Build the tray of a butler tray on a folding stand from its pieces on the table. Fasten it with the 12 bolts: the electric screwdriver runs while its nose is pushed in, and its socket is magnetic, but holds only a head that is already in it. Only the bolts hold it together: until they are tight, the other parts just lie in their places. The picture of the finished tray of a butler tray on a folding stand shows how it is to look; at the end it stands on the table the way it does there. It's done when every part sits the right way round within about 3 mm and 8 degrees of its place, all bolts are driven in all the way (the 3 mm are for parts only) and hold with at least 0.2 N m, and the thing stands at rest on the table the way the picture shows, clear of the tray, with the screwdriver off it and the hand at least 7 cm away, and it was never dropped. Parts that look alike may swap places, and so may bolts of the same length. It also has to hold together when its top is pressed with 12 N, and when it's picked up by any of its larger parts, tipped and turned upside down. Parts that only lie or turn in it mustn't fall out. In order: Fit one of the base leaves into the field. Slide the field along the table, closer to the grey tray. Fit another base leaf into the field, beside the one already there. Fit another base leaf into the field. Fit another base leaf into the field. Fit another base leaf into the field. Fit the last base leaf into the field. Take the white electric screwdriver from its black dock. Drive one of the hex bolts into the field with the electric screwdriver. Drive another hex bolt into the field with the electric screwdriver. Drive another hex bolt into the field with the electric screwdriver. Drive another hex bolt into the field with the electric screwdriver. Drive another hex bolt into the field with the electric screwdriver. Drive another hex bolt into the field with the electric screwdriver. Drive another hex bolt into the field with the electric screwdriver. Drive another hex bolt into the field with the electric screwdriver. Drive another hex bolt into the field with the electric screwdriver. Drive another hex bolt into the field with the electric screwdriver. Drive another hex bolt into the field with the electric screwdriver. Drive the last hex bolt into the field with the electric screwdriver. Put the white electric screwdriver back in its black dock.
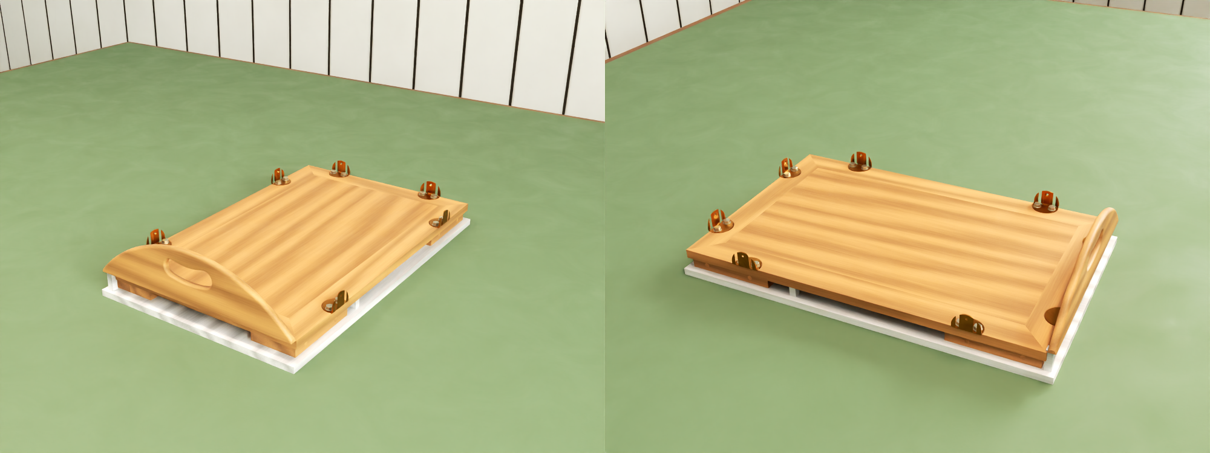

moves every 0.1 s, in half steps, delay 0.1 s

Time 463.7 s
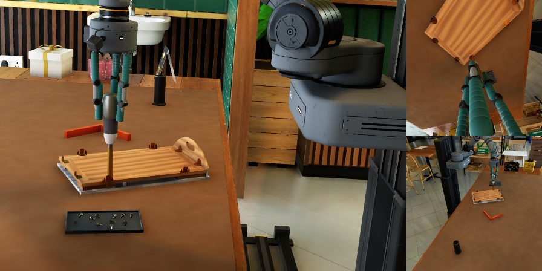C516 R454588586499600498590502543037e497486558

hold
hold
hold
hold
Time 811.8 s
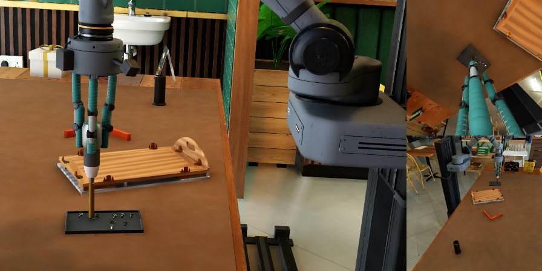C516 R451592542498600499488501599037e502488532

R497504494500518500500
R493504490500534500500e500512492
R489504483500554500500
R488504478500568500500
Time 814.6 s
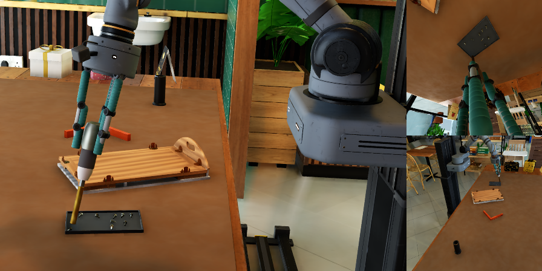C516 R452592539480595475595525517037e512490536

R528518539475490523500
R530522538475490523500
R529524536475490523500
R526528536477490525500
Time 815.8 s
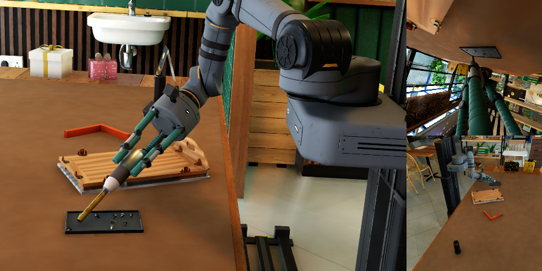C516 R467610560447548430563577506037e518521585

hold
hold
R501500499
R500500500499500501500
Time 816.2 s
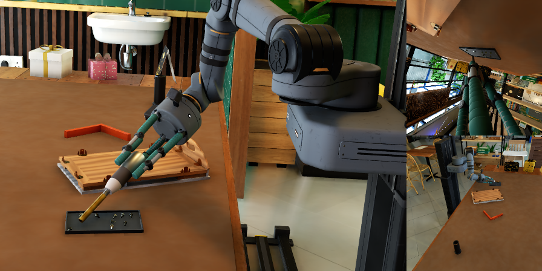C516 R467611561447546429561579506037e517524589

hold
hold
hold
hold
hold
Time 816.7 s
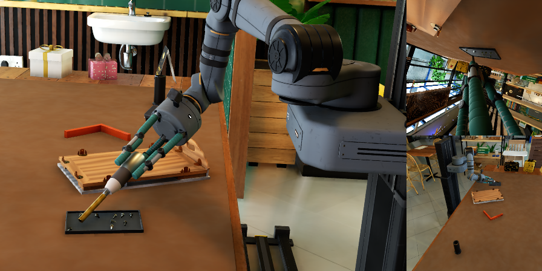C516 R467611561447546429561579506037e517525589

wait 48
R497500497
R493504493
R489506488499498501500
R488506487
R488506490501498501500
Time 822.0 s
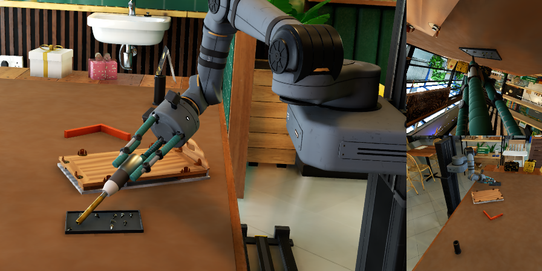C516 R466612560447546428561579506037e516526589

R493506493
R499506496
hold
hold
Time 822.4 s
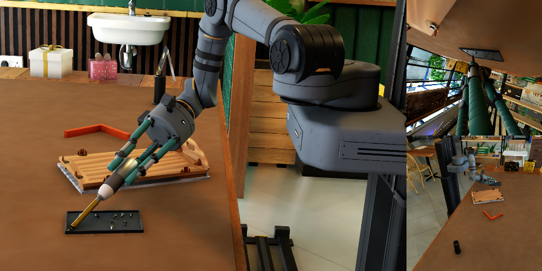C516 R464613558448545428560580506037e514527588

hold
hold
hold
hold
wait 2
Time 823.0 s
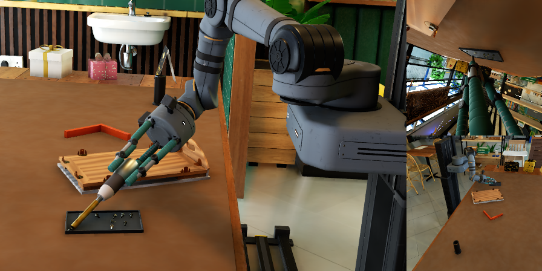C516 R464613558447545428560580506037e514528588

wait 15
R500500500
R499498499
R497498497
R496500496
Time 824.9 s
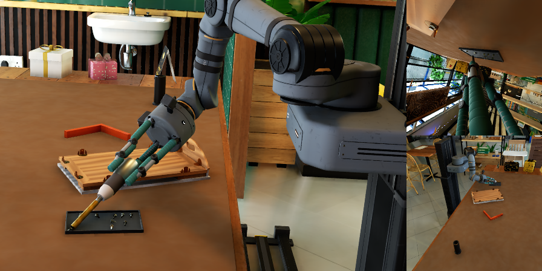C516 R464613558448545428560580506037e514527588

R496500496
R496500496
R497500497499502496500
R500498497493506490500
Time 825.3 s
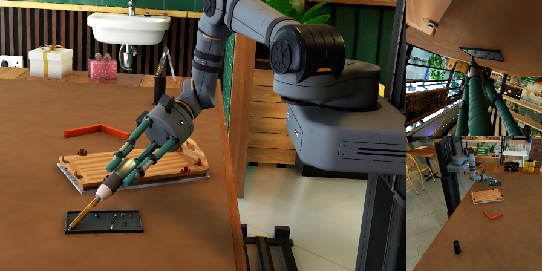C516 R463613557448545428560579506037e514527587

R500498500491510484500
R500498500489510483500
hold
R500500500503498503500
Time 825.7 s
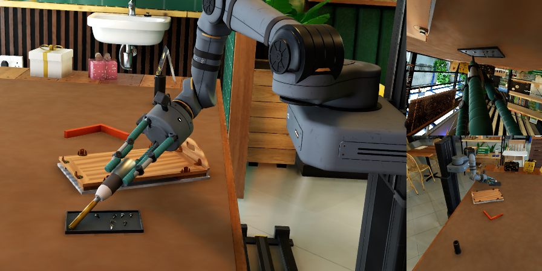C516 R463613556448546428569573497037e513526587

R500498500509492513500
R500498500512490519500
R500498500514488520500
R500498500514486520500
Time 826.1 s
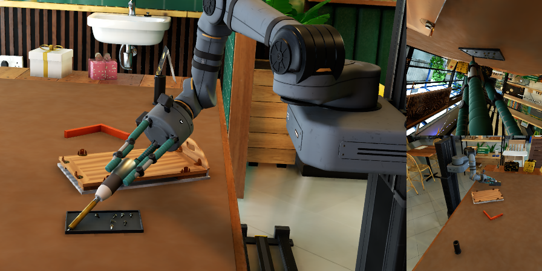C516 R463613556448546428561579506037e514526587

R500498500509492513500
R501500501499502499500
R503498503492506491500
R504496507
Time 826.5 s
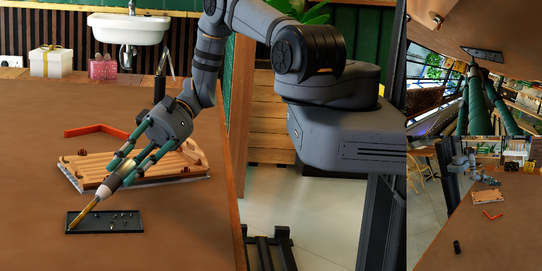C516 R463613557448546428557582511037e514526587

R505492509
R508492512
R509494516
R513494523
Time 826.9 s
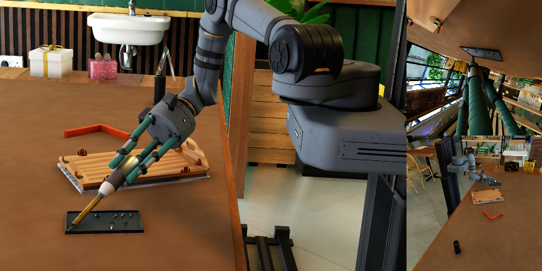C516 R465612559448546428558581509037e515526588

R514496520
hold
hold
hold
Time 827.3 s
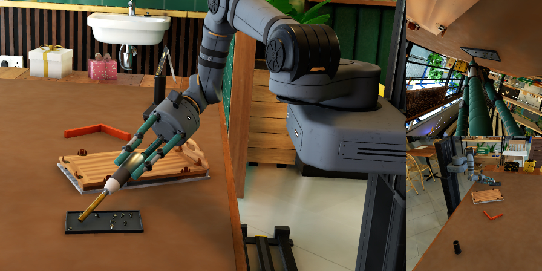C516 R467611562448545428558581509037e516526591

R500498500
hold
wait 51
R494500497497500497500
R489502491496500496500
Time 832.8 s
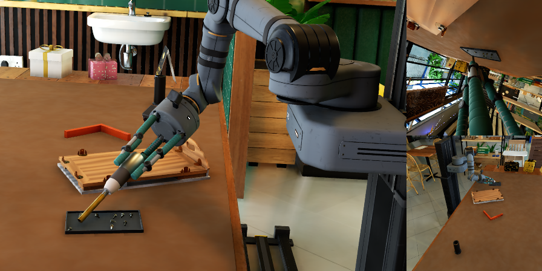C516 R466611562448545428558581509037e516526590

R486504488496500496500
R486504488497500494500
R490506493
R495508494
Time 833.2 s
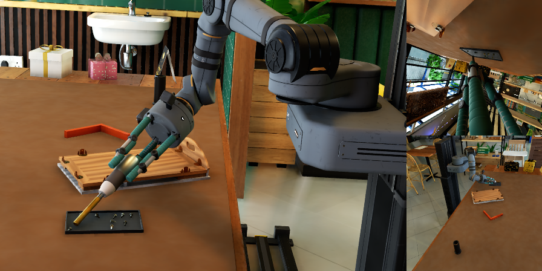C516 R464612560450546427561579507037e513526589

R497504497499500501500
R500502500
hold
hold
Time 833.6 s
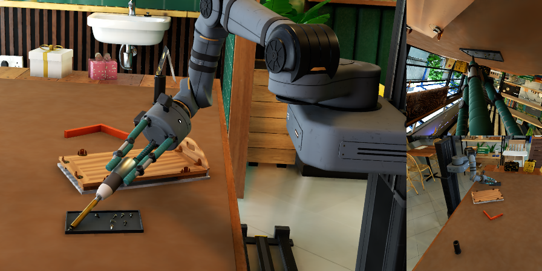C516 R463613559450545426561579507037e512528590

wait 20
R500500497
R499498496
R497498494
R497500494
R499500493
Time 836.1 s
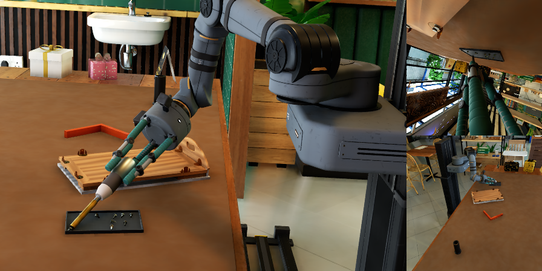C516 R463613558450545426561579507037e512527589

R497500494500502497500
R499498496496506490500
R499500499492508486500
R499500499489510483500
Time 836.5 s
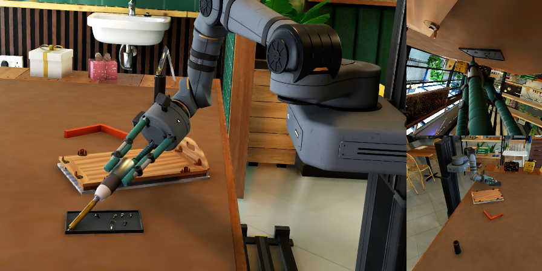C516 R462613557450546426564577504037e512527588

R499500499491508487500
R499500499500500500500e503502492
R500500497509492513500
R500498497512488519500
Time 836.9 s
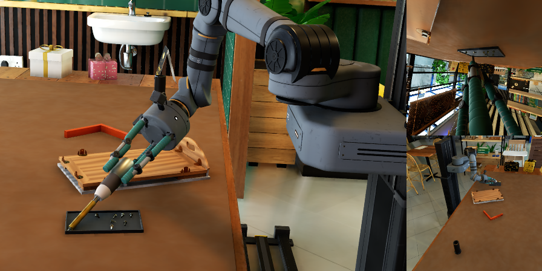C516 R462613557450546426569572498037e511527588

R500498497514488520500
R500498500514488520500
R501498501511490517500
R500498500501498501500
